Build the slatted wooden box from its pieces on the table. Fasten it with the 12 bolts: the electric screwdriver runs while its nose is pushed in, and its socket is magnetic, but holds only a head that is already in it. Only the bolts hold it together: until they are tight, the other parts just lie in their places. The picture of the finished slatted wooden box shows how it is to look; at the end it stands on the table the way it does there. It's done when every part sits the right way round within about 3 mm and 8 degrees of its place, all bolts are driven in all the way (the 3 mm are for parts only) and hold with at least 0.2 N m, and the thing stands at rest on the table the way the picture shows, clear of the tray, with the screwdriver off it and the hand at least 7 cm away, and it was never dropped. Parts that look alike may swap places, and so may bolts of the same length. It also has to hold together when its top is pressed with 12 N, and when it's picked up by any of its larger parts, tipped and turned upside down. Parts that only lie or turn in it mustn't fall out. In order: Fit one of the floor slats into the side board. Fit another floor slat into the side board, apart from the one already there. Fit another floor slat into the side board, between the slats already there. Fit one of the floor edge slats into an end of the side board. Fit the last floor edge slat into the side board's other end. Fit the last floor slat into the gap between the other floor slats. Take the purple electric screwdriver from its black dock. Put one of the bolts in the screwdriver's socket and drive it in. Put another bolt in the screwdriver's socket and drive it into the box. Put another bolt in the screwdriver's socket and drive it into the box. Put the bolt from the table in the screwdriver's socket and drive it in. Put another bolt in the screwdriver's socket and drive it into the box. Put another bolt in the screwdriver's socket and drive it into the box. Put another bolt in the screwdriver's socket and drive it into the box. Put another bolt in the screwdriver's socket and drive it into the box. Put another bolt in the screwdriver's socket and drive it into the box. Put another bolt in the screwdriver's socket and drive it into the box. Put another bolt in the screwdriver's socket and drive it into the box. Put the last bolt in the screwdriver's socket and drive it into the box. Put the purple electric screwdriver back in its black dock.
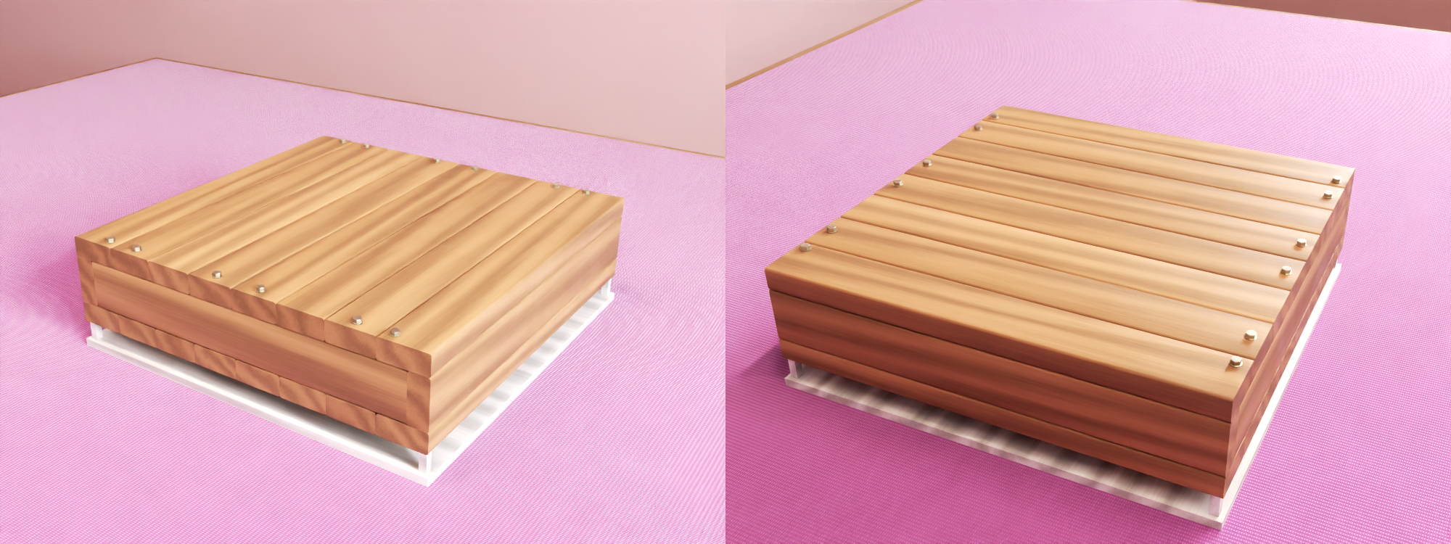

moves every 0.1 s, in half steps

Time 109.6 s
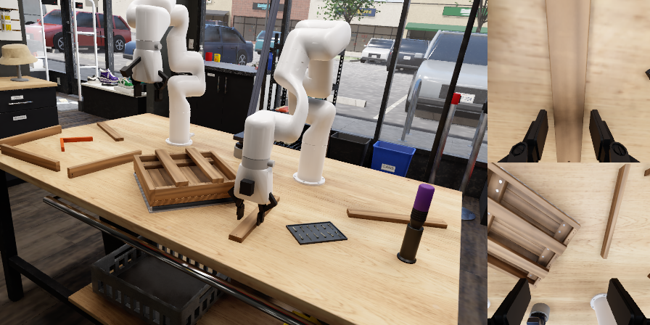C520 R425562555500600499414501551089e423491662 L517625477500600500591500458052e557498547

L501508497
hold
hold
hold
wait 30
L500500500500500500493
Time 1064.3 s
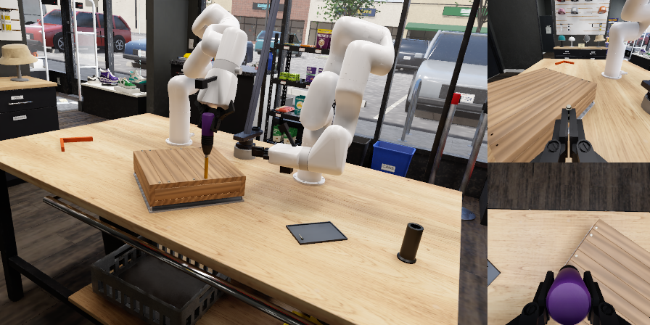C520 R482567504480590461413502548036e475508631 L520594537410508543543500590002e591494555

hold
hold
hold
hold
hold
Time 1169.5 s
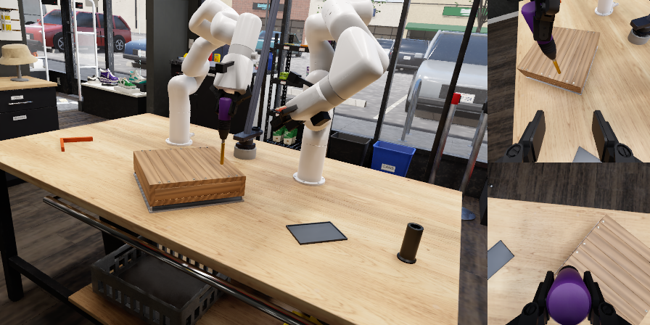C520 R493556510482590460409501541036e472504636 L534559490441567544568513572058e571491563

R494496494498502501500 L396510537540488532500e595508463
L404510535539490530500
L421508524534492526500
L434508519529494520500
L455506511520494514500
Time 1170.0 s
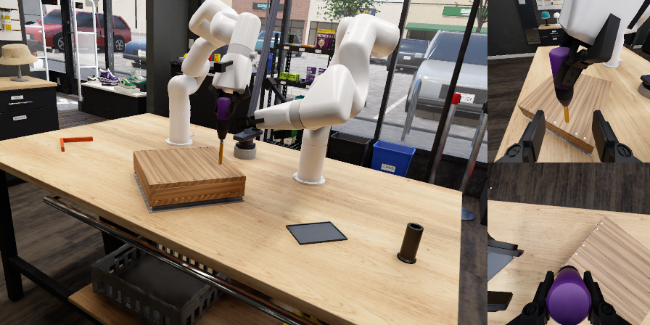C520 R492556509482589459409501542036e472504635 L508561498423531557560502580058e593496551

L473506509511496507500
L488504503505496504500
hold
hold
hold
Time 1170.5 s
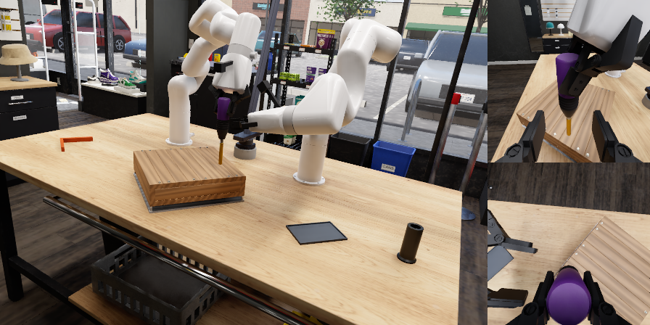C520 R492556509482590459409501542036e472504635 L505562499421524556558500581058e595497549

hold
L500500500
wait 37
L495502503
L491504508
L482506516
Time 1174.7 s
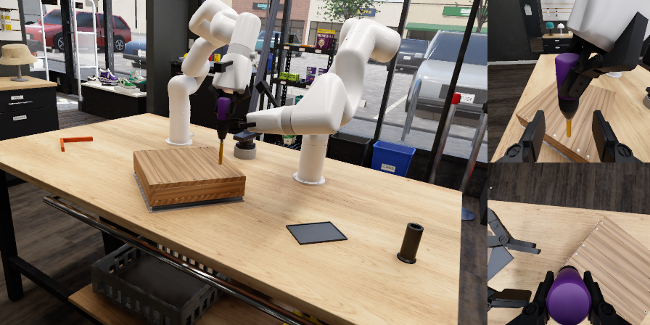C520 R492556509482590459409501542036e472504635 L503562500421525556558500581058e594497549

L474510518
L465512524
L462512526
L463512527
L469510521
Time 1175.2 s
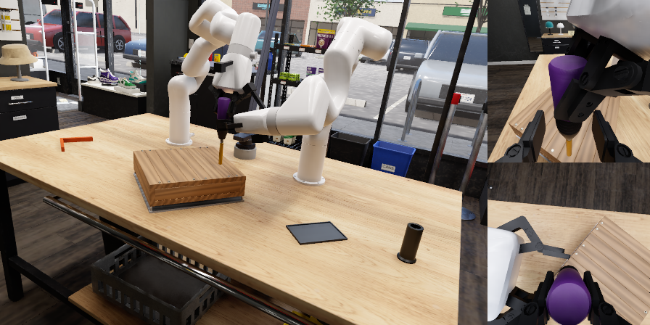C520 R492556509482590459409501542036e472504635 L495565506421525556558500581058e591496550

L475508517
L481504514
L487502510
L491500508
L496500505
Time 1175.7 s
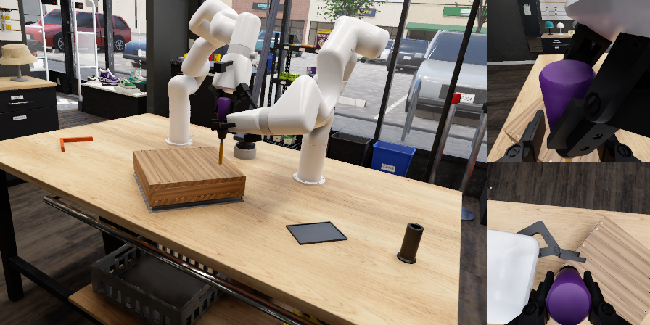C520 R492556509482590459409501542036e472504635 L490566510421525557558500581058e588495551

hold
L498500501
L499500498498500501460
L500500500498500501460
L502500499500500500460
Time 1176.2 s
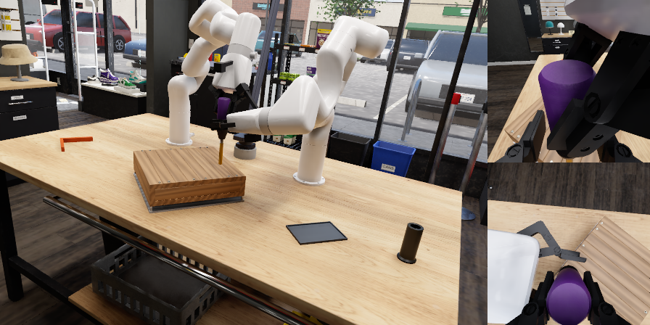C520 R492556509482590459409501542036e472504635 L490566510421525556558501581058e588495551

L500500500
L500498500500500500460
L500498500500500500460
hold
hold
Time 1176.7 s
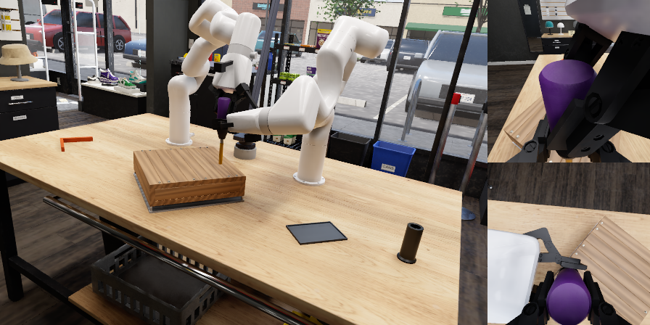C520 R492556509482590459409501542036e472504635 L490566510421525556558500581036e588495551

hold
hold
hold
L500500500
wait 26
R500500500500500500522
hold
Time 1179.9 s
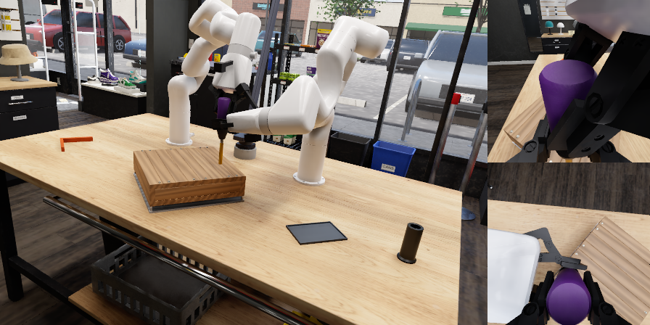C520 R492556509482589459409501542036e472504635 L490566510421525556558500581036e588495551

hold
hold
hold
hold
hold
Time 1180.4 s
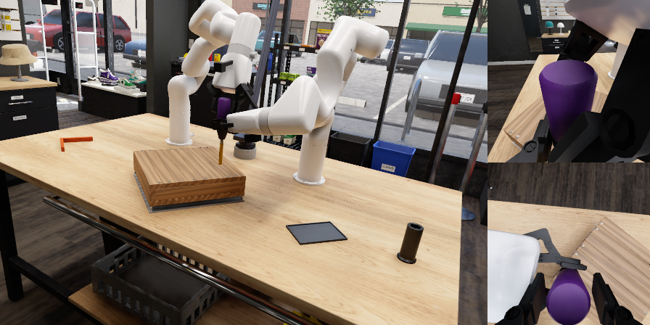C520 R492556509482589459409501542058e472504635 L490566510421525556558500581036e588495551

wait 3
R498498501
R499490503
R501478502
R504462502
R502452503
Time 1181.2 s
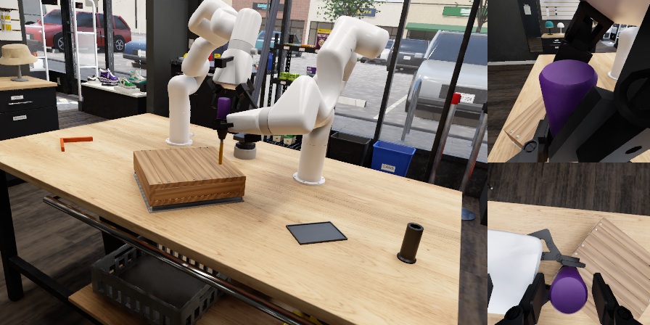C520 R492552510482589459409501542058e471504635 L490566510421525556558500581036e588495551

R496444500502502499500
R486442497503504498500
R471444494502506496500 L507500496500498500500
R456456494503508493500 L516500492499494498500
R436472495505510492500 L532500483499488498500e483488534
